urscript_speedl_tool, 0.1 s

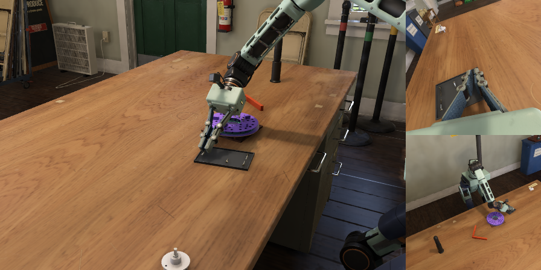R 13 470 947, -37 59 -71, -88 1 47, 6. Base. Camera 509, 0 42 91, 100 -1 0

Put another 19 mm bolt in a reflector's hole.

speedl(in_tool([0.042, -0.001, -0.125, -0.05, -0.44, 0.42]), a=5)
rq_move(246)
set_base([0.000, 0.000, 0.00])
